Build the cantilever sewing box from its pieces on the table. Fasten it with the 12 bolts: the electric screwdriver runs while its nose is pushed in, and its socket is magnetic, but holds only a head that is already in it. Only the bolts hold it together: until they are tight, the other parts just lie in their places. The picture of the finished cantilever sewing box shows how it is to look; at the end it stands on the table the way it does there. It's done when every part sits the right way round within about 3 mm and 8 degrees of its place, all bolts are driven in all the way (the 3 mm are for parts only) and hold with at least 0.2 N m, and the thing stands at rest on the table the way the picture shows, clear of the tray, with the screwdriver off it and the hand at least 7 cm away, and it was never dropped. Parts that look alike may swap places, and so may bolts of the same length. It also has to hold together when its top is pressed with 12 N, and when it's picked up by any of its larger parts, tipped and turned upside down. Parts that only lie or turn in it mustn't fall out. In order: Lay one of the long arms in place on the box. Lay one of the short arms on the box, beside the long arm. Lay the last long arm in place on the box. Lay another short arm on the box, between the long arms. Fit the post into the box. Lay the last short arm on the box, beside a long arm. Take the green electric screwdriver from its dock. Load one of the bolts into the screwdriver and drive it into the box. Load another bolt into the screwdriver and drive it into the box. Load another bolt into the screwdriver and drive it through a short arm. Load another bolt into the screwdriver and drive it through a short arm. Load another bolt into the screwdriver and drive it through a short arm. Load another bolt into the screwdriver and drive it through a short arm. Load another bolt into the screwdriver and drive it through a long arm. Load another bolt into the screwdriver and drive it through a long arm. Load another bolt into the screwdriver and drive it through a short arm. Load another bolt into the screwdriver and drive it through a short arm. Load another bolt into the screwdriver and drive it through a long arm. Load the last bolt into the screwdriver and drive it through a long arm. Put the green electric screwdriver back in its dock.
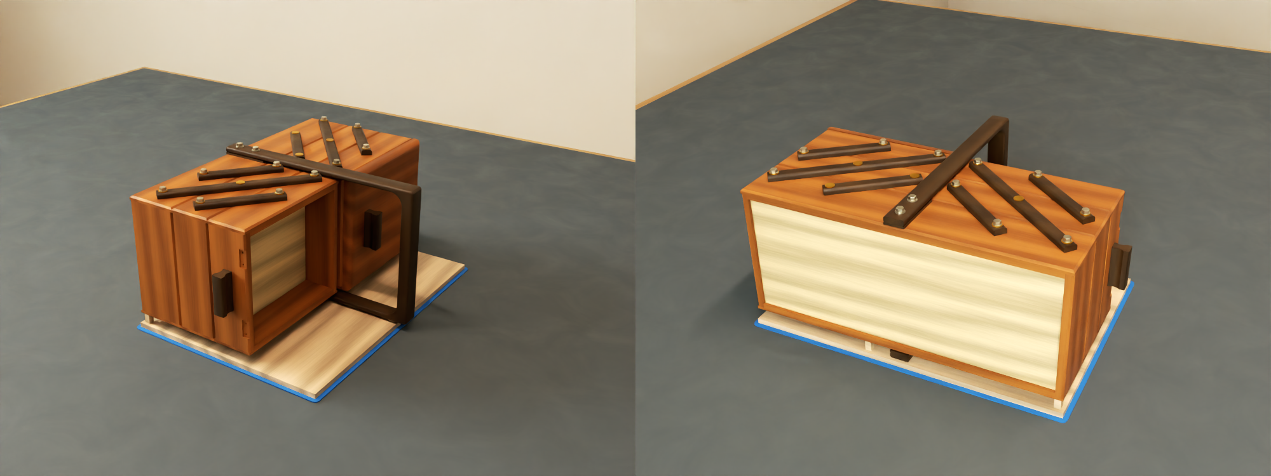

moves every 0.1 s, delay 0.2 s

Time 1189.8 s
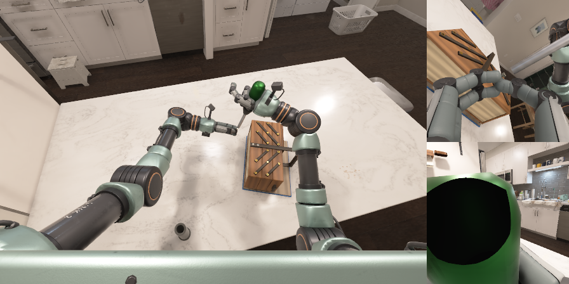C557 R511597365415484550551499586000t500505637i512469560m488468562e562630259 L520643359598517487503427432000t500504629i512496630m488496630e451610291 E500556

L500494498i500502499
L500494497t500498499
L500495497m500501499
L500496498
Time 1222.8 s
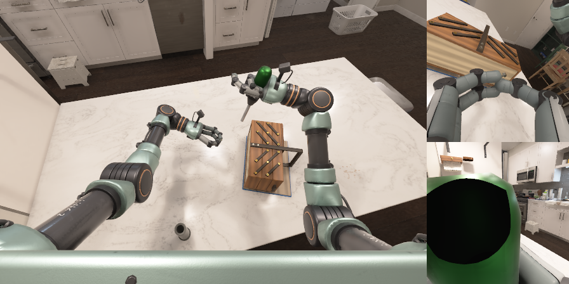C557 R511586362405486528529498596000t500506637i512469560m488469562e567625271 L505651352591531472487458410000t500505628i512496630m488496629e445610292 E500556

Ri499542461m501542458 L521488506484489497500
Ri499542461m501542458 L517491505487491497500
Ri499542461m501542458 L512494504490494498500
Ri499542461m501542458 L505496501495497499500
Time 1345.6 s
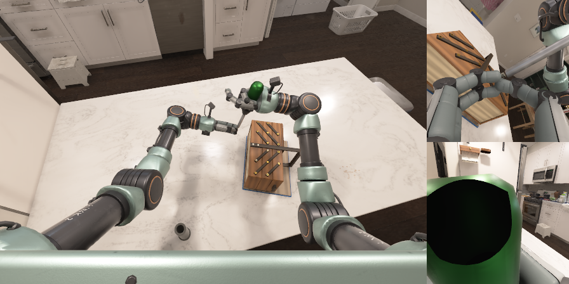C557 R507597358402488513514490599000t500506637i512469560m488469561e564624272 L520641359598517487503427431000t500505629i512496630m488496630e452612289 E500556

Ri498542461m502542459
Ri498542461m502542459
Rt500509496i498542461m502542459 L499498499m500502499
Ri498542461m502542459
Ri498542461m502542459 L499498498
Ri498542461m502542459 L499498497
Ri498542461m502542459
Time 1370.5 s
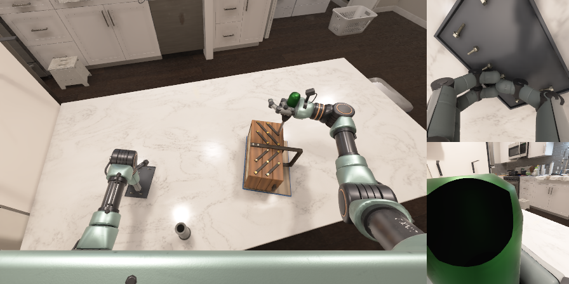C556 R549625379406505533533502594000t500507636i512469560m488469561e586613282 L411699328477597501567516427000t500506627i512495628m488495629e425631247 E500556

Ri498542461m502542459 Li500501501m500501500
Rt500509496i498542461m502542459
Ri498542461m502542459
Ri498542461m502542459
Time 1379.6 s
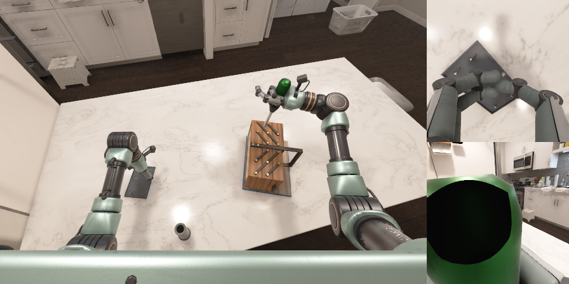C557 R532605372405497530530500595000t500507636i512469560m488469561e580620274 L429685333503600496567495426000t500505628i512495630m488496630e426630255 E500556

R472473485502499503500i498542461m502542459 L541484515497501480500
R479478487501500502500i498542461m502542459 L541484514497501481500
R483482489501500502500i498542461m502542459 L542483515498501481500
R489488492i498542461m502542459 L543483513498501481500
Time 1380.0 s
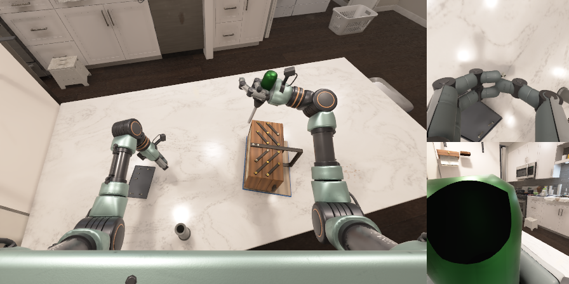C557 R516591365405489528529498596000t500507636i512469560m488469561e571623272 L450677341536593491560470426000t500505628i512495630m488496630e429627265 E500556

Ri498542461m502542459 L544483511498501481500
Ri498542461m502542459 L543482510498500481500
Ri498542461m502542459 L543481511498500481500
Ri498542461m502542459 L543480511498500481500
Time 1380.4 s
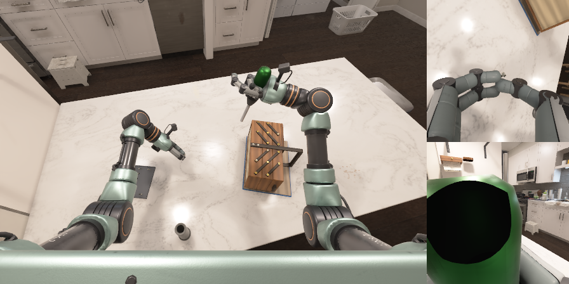C557 R511586362405486528529498596000t500507636i512469560m488469561e567625271 L467671346557581488549454426000t500505628i512496630m488496630e434624274 E500556

Ri498542461m502542459 L543480509498500481500
Ri498542461m502542459 L543480509498500481500
Ri498542461m502542459 L543481509499499482500
Ri498542461m502542459 L542482509499498483500
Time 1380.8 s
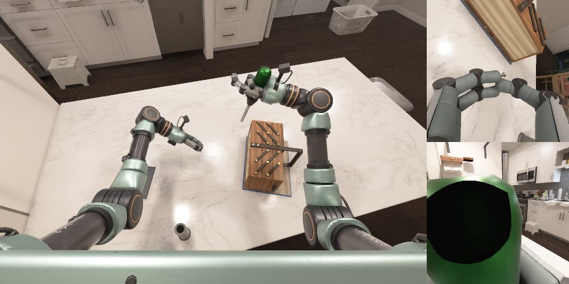C557 R511586362405486528529498596000t500507636i512469560m488469561e567625271 L489661352580558484531438428000t500505628i512496630m488496630e440620280 E500556

Ri498542461m502542459 L541482508498498483500
Ri498542461m502542459 L536481507499498484500
Ri498542461m502542459 L531482505499498487500
Ri498542461m502542459 L525485503499498490500
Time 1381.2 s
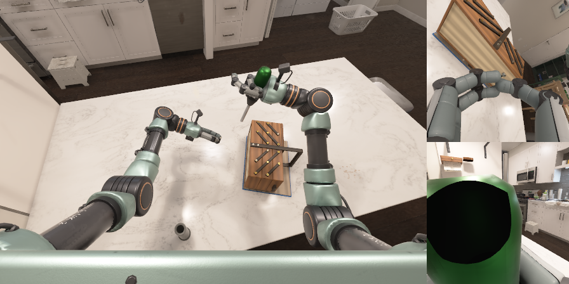C557 R511586362405486528529498596000t500507636i512469560m488469561e567625271 L507652357592535484515430430000t500505628i512496630m488496630e446614287 E500556

Ri498542461m502542459 L521487502499498492500i500502499
Ri498542461m502542459 L513492501500498495500
Ri498542461m502542459 Lt500498499
Ri498542461m502542459 Lt500497499m500502499
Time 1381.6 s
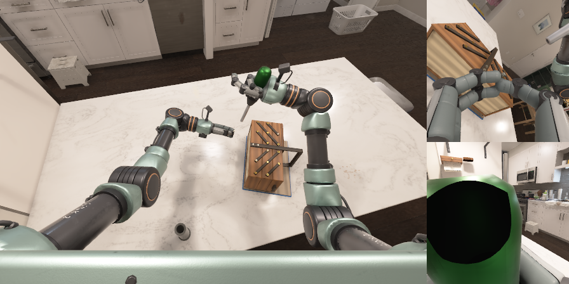C557 R511586362405486528529498596000t500507636i512469560m488469561e567625271 L518645359597519486505427432000t500505628i512496630m488496630e450610291 E500556

Rt500509496i498542461m502542459 Lt500497498i500502499
Ri498542461m502542459 Lt500497498m500503499
Ri498542461m502542459 Lt500497498i500503499
Ri498542461m502542459
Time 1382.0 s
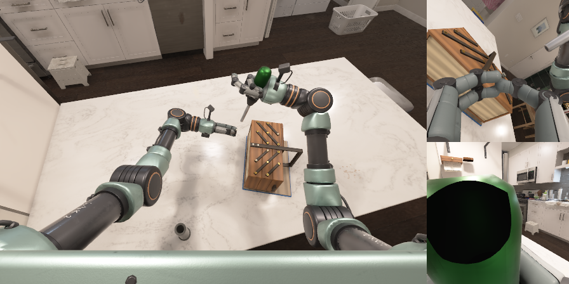C557 R511587362405486528529498596000t500506636i512469560m488469561e567625271 L520645360598517488504427432000t500505628i512496630m488496629e451610291 E500556

Ri498542461m502542459
Ri498542461m502542459 Lt500496498
Ri498542461m502542459
Ri498542461m502542459
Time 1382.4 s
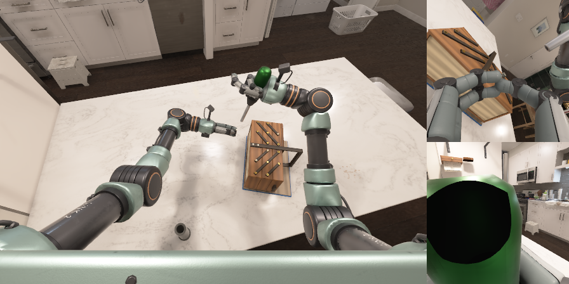C557 R511587362405486528529498596000t500506637i512469560m488469561e567625271 L520645360598517488504427432000t500505628i512496630m488496630e451610291 E500556

Ri498542461m502542459 L500498498
Rt500510495i498542461m502542459 Lt500497498
Ri498542461m502542459
Ri498542461m502542459
Ri498542461m502542459
Ri498542461m502542459
Ri498542461m502542459
Ri498542461m502542459
Ri498542461m502542459
Ri498542461m502542459
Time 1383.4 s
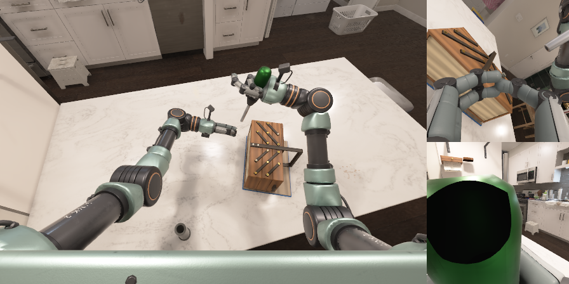C557 R511587362405486528529498596000t500507636i512469560m488469561e567625271 L520645359598517488504427432000t500505629i512496630m488496630e451610291 E500556

Rt500510494i498542461m502542459
Ri498542461m502542459
Ri498542461m502542459
Ri498542461m502542459
Ri498542461m502542459
Rt500509496i498542461m502542459
Ri498542461m502542459
Ri498542461m502542459
Ri498542461m502542459
Ri498542461m502542459
Ri498542461m502542459
Ri498542461m502542459
Ri498542461m502542459
Ri498542461m502542459
Ri498542461m502542459
Ri498542461m502542459
Ri498542461m502542459
Ri498542461m502542459
Ri498542461m502542459
Ri498542461m502542459
R499500498500499499500i498542461m502542459
R497507497501498499500i498542461m502542459 L499497498
R496514496503497499500i498542461m502542459
R495515493503496498500i498542461m502542459 L500497498
R495512492503496498500i498542461m502542459 L500496498
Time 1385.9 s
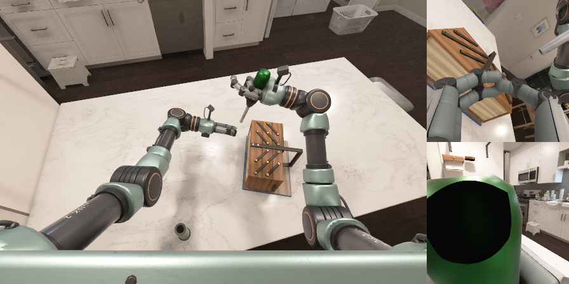C557 R510589361405486526527497596000t500506636i512469560m488469561e566625271 L520644359598517488504427432000t500505629i512496630m488496630e451610291 E500556

R496509493503496499500t500509496i498542461m502542459 L500496498
R497507494503496499500i498542461m502542459 L500496498
R497505496i498542461m502542459
R498503499i498542461m502542459 L500497498
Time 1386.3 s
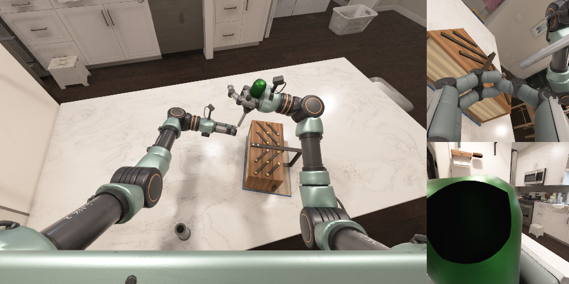C557 R509595359403485520521492597000t500506637i512469560m488469561e565625270 L520644359598517488504427432000t500505629i512496630m488496630e451611290 E500556

Ri498542461m502542459
Ri498542461m502542459
Ri498542461m502542459
Ri498542461m502542459
Ri498542461m502542459
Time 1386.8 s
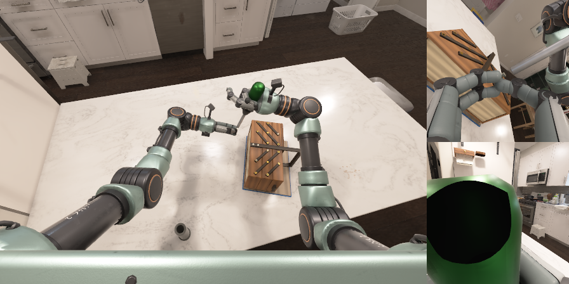C557 R508596359403485518520491598000t500506637i512469560m488469561e564625270 L520643359598517488504427432000t500505629i512496630m488496630e452611290 E500556

Rt500510495i498542461m502542459
Ri498542461m502542459
Ri498542461m502542459
Ri498542461m502542459
Ri498542461m502542459
Ri498542461m502542459
Ri498542461m502542459
Rt500510494i498542461m502542459
Ri498542461m502542459
Ri498542461m502542459
Ri498542461m502542459
Ri498542461m502542459
Rt500509496i498542461m502542459
Ri498542461m502542459
Ri498542461m502542459
Ri498542461m502542459
Ri498542461m502542459
Ri498542461m502542459
Ri498542461m502542459
Ri498542461m502542459
Ri498542461m502542459
Ri498542461m502542459
Ri498542461m502542459
Ri498542461m502542459
Ri498542461m502542459
Ri498542461m502542459
Ri498542461m502542459
Ri498542461m502542459
Rt500509496i498542461m502542459
Ri498542461m502542459
Ri498542461m502542459 L500498498
Ri498542461m502542459 L499496498i500502499m500502499
Ri498542461m502542459 L499494497t500498499
Ri498542461m502542459 L499494497
Ri498542461m502542459 L499495498
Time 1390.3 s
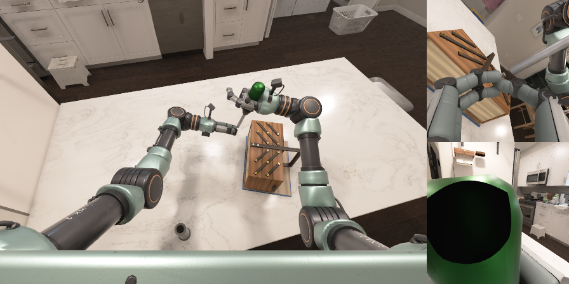C557 R508596359403485518520491598000t500506637i512469560m488469561e564625270 L520642359598517488504427432000t500505629i512496630m488496630e452611289 E500556

Ri498542461m502542459 L500496499
Ri498542461m502542459 L500496499
Rt500510495i498542461m502542459 L500496498
Ri498542461m502542459
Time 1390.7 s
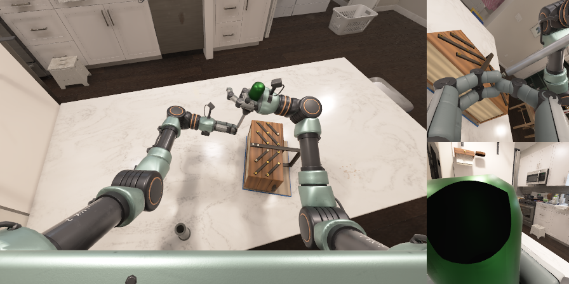C557 R508596359403485518520491598000t500506637i512469560m488469561e564625270 L520641359598517488504427432000t500505629i512496630m488496630e452612289 E500556

Ri498542461m502542459 L500498498
Ri498542461m502542459 Lm500501499
Ri498542461m502542459 L499498500
Ri498542461m502542459
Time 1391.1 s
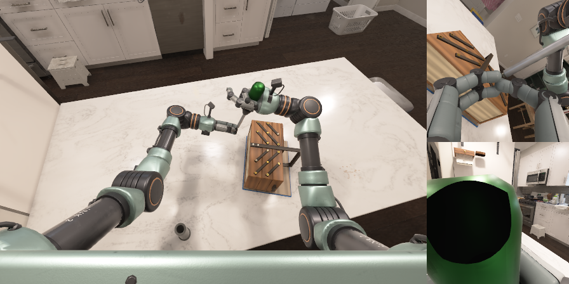C557 R508596359403485518520491598000t500506637i512469560m488469561e564625270 L520640359598517488504427432000t500505629i512496630m488496630e452612288 E500556

Rt500510494i498542461m502542459 L499498498
Ri498542461m502542459 L500498497
Ri498542461m502542459 L501498498
Ri498542461m502542459 L500498500
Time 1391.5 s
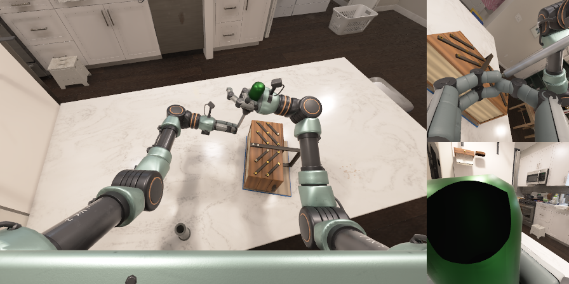C557 R508596359403485518520491598000t500506637i512469560m488469561e564625270 L520640359598517488504427432000t500505629i512496630m488496630e452612288 E500556

Ri498542461m502542459 L499498499
Rt500509496i498542461m502542459
R499498498i498542461m502542459 L500499497
Ri498542461m502542459
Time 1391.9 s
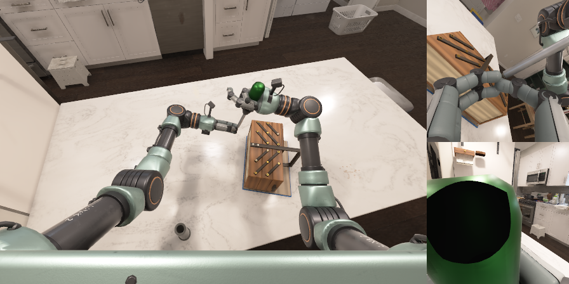C557 R508596359403485518520491598000t500507636i512469560m488469561e564625270 L520640359598517488504427432000t500505629i512496630m488496630e452612289 E500556

Ri498542461m502542459 L500498498
Ri498542461m502542459 L500497499
Ri498542461m502542459 L500497499
Ri498542461m502542459
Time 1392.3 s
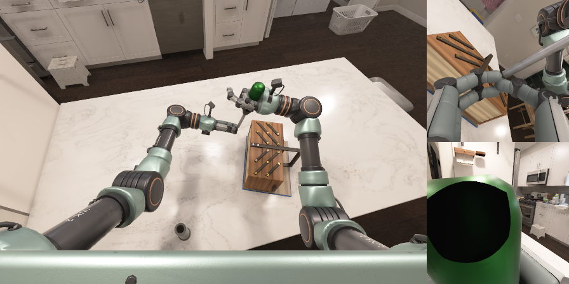C557 R508596359403485518520491598000t500507636i512469560m488469561e565625270 L520640359598517488504427431000t500505629i512496630m488496630e452612288 E500556

Ri498542461m502542459
Ri498542461m502542459 L499498498
Ri498542461m502542459
Ri498542461m502542459 L499500498
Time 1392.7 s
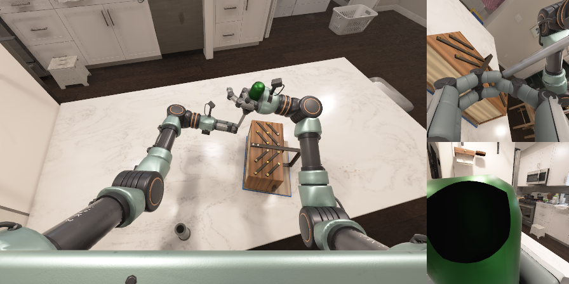C557 R508596359403486518520490598000t500506636i512469560m488469561e565625270 L521640359598517488504427432000t500505629i512496630m488496630e452612288 E500556

Ri498542461m502542459 L500502499
Ri498542461m502542459 L499503499
Ri498542461m502542459
Rt500509496i498542461m502542459 L499501499t500498499
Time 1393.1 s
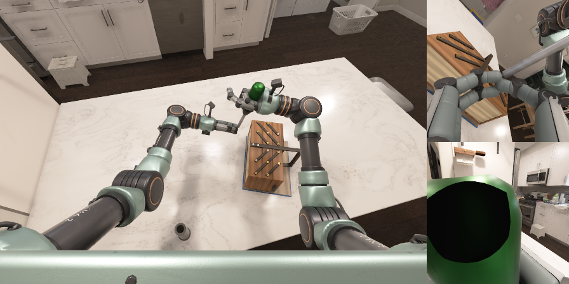C557 R508596359403485518520490598000t500506636i512469560m488469561e565625270 L521640359598517488504427432000t500505629i512496630m488496630e452612289 E500556

Ri498542461m502542459 L499501498
Ri498542461m502542459
Ri498542461m502542459 L499500498
Rt500509495i498542461m502542459
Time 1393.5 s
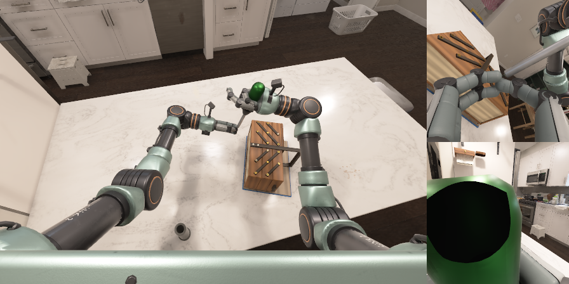C557 R508596359403485518520490598000t500506637i512469560m488469561e564625270 L520641359598517488504427431000t500505629i512496630m488496630e452612289 E500556

Ri498542461m502542459
Ri498542461m502542459
Ri498542461m502542459
Ri498542461m502542459
Ri498542461m502542459
Ri498542461m502542459
Ri498542461m502542459
Ri498542461m502542459
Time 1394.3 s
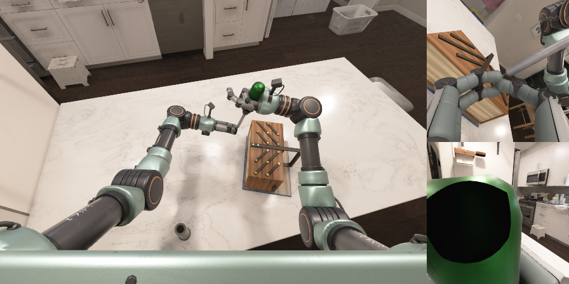C557 R508596359403485518520491598000t500506636i512469560m488469561e564625270 L520641359598517488504427432000t500505629i512497630m488496630e452612289 E500556

Ri498542461m502542459
Ri498542461m502542459
Ri498542461m502542459
Ri498542461m502542459
Ri498542461m502542459
Ri498542461m502542459
Ri498542461m502542459
Ri498542461m502542459
Ri498542461m502542459
Ri498542461m502542459
Ri498542461m502542459
Ri498542461m502542459
Ri498542461m502542459
Ri498542461m502542459
Ri498542461m502542459
Ri498542461m502542459
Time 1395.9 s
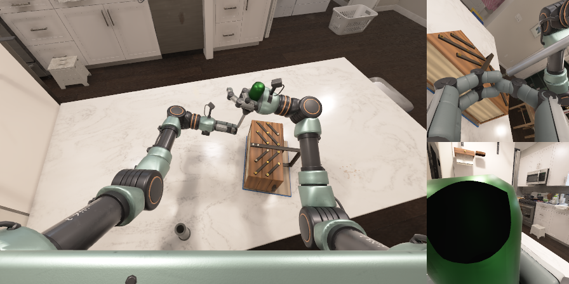C557 R508596359403485518520491598000t500506636i512469560m488469561e564625270 L520641359598517488504427432000t500504629i512497630m488496630e452612289 E500556

Ri498542461m502542459
Ri498542461m502542459
Ri498542461m502542459
Ri498542461m502542459
Ri498542461m502542459
Ri498542461m502542459
Ri498542461m502542459
Ri498542461m502542459
Ri498542461m502542459
Ri498542461m502542459 Lt500499499i500500499
Ri498542461m502542459 Lt500503500i500496500m500497500
Ri498542461m502542459 Lt500509501i500491501m500492501
Ri498542461m502542459 Lt500511502i500490501m500490501
Ri498542461m502542459 Lt500509501
Ri498542461m502542459 Lt500504500
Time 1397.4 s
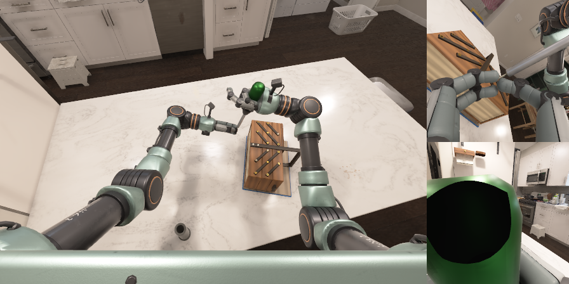C557 R508596359403485518520491598000t500506636i512469560m488469561e564625270 L520641359598517488504427432001t500510629i512491630m488491630e452612289 E500556

Ri498542461m502542459
Ri498542461m502542459
Rt500508496i498542461m502542459 L499499498
R499497498i498542461m502542459 L499500499
R500495498i498542461m502542459 L499502499
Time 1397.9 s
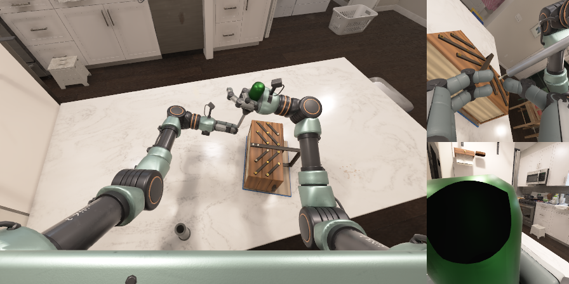C557 R508596359403485518520491598000t500506636i512469560m488469561e564625270 L520641359598517488504427432013t500516630i512486631m488485631e452612289 E500556

R500493498i498542461m502542459 L497503500
R500491497i498542461m502542459 L494504499
R501489496i498542461m502542459 L491504500
R504491499i498542461m502542459 L486505499500501501500
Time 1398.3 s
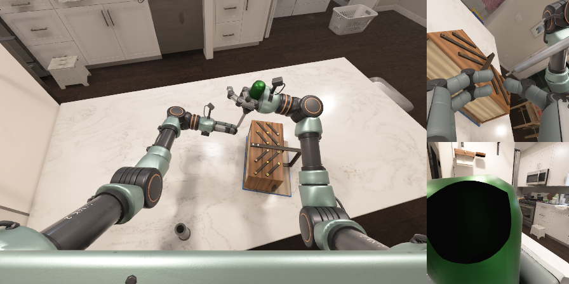C557 R508595358403485518520491598000t500506636i512469560m488469561e565625270 L520642360598517488504427432013t500516630i512486631m488485631e451611290 E500556

R509498508499503498500i498542461m502542459 L480506497501501505500
R516504518498505497500i498542461m502542459 L473508495501501509500t500499500m500501500
R522507524497507497500t500509496i498542461m502542459 L465510494501502513500
R527509529497508497500i498542461m502542459 L460512495501502516500i500501500
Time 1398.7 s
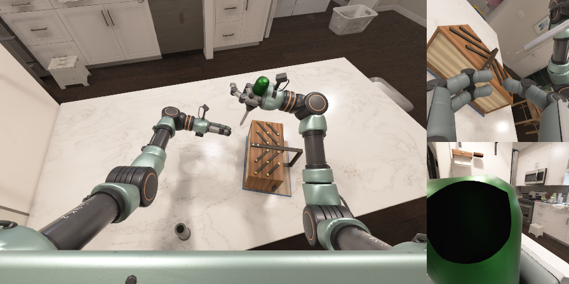C557 R511593361403487521522491597000t500506636i512469560m488469561e567625271 L513646360597522487507428431013t500516630i512486631m488485631e448611291 E500556

R529510532496509497500i498542461m502542459 L456514494502502518500
R529511533496510496500i498542461m502542459 L455516493502501519500t500499500m500501500
R529513533496510496500i498542461m502542459 L454516492502501520500
R528513531496511497500i498542461m502542459 L455516490501500520500i500501500
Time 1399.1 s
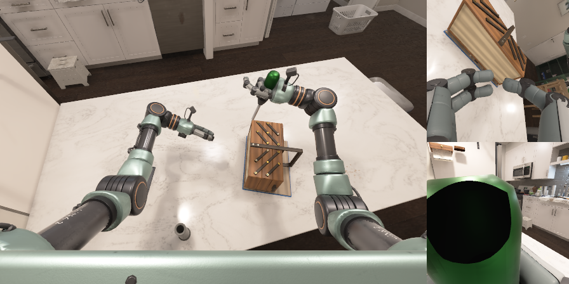C557 R523598374406491533533496594000t500506637i512469560m488469561e574621276 L495653357588546485523433429011t500515630i512487631m488486631e442615286 E500556

R528511530495512496500i498542461m502542459 L454515490502500520500
R526510528495511496500i498542461m502542459 L455514490502500520500t500499500m500501500
R525513525495510496500i498542461m502542459 L455513489502500520500
R519519518496508496500i498542461m502542459 L455512488502499519500i500501500
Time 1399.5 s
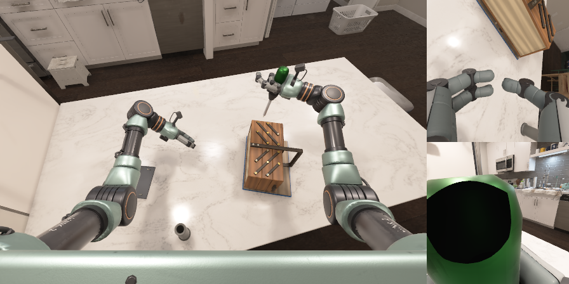C557 R536604389412497547547499588000t500506637i512469560m488469561e579616281 L475661354570570487542445428010t500514630i512487631m488487631e435619281 E500556

R510524510497506497500i498542461m502542459 L454511488502499520500
R503524503i498542461m502542459 L453512488502499520500t500499500m500501500
R500520500i498542461m502542459 L454513488502499520500
R499513499i498542461m502542459 L455513488502499521500t500499499
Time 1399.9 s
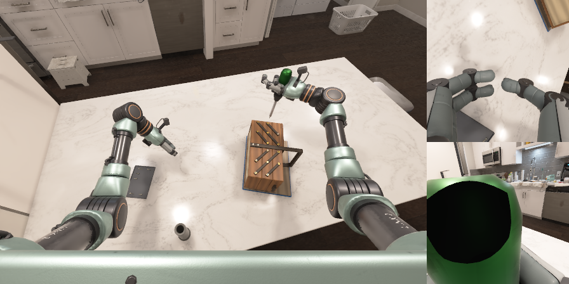C557 R543614396417502556556502583000t500506637i512469560m488469561e580613284 L455668349547588490557462427008t500513630i512488631m488488631e429622275 E500556

Ri498542461m502542459 L457513487502498521500t500499500i500501500
R499500498i498542461m502542459 L457514486502498522500
Ri498542461m502542459 L459514487503498523500
Ri498542461m502542459 L459515487503498523500
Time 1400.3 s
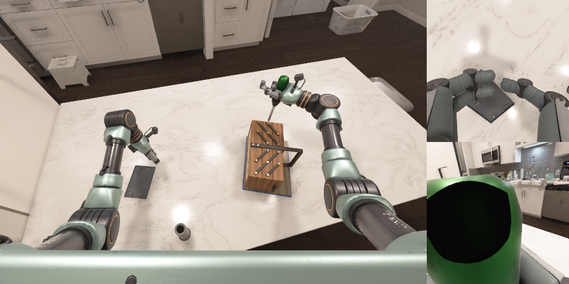C557 R543619397417502556556502583000t500506637i512469560m488469561e579614284 L435675344518598494568483428007t500512629i512489631m488489631e425625268 E500556

Ri498542461m502542459 L461517487503499521500
R500498499499500499500t500510495i498542461m502542459 L466520487502499518500
Ri498542461m502542459 L478523490501500512500
Ri498542461m502542459 L489525494501500507500
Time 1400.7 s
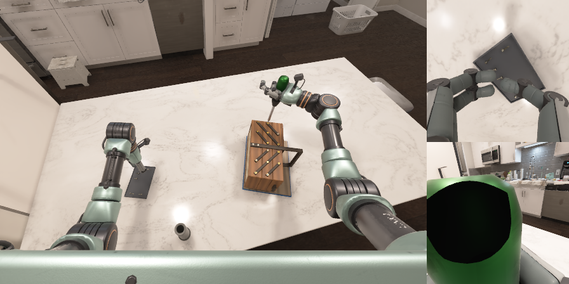C557 R543619397417503556556502583000t500506637i512469560m488469561e579614284 L417683339486599498570509430006t500512630i512489631m488489631e425628261 E500556

Ri498542461m502542459 L496523497
Ri498542461m502542459 L500515499
Ri498542461m502542459 L500507499
Ri498542461m502542459
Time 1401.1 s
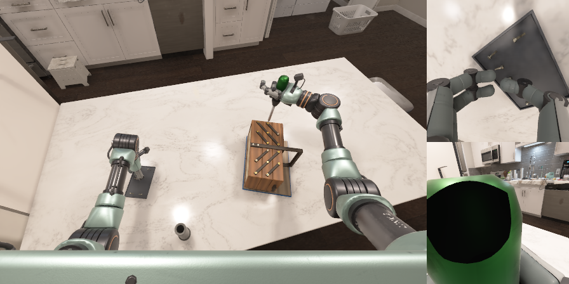C557 R543619397417503556556502583000t500506637i512469560m488469561e579614284 L412693337477597498570515430006t500512630i512489631m488489631e426629257 E500556

Ri498542461m502542459
Ri498542461m502542459
Ri498542461m502542459
Ri498542461m502542459
Ri498542461m502542459
Ri498542461m502542459
Ri498542461m502542459
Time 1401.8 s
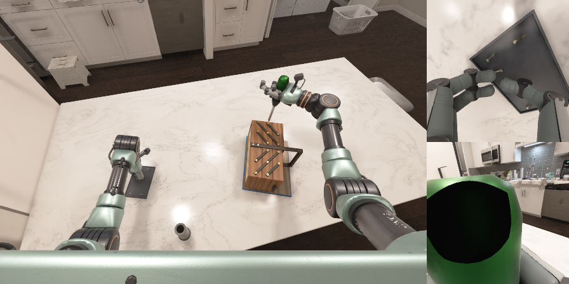C557 R543619397417503556556502583000t500506637i512469560m488469561e579614284 L412694338477597499570516430006t500512630i512489631m488489631e426629257 E500556

Rt500510494i498542461m502542459
Ri498542461m502542459
Ri498542461m502542459
Ri498542461m502542459
Ri498542461m502542459
Rt500509496i498542461m502542459
Ri498542461m502542459
Ri498542461m502542459
Ri498542461m502542459
Ri498542461m502542459
Ri498542461m502542459
Ri498542461m502542459
Ri498542461m502542459
Ri498542461m502542459
Ri498542461m502542459
R499500498i498542461m502542459
R499501498i498542461m502542459
R500501498t500509496i498542461m502542459
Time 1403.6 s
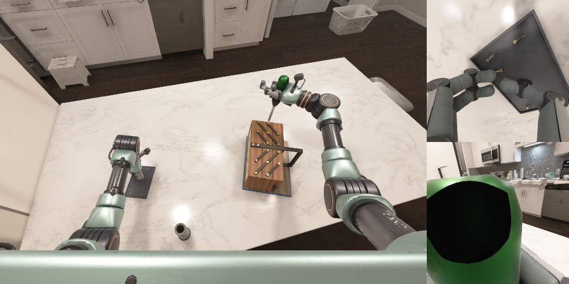C557 R543619397417503556556502583000t500507636i512469560m488469561e579614284 L412694338477597499570516430006t500512630i512489631m488489631e426629257 E500556

R500500498i498542461m502542459
R500500498i498542461m502542459
R499500499i498542461m502542459
Ri498542461m502542459
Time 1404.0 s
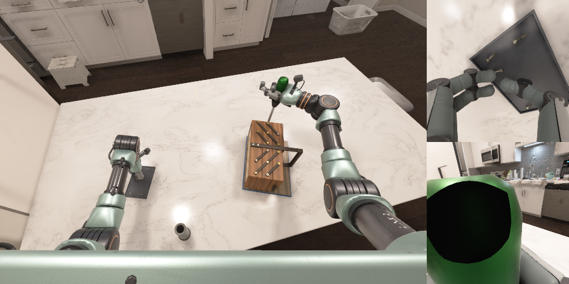C557 R543620396417503556556502583000t500506637i512469560m488469561e579614284 L412694338477597499570516430006t500512630i512489631m488489631e426629257 E500556

R499499499i498542461m502542459
R499499499i498542461m502542459
R498500499i498542461m502542459
Ri498542461m502542459
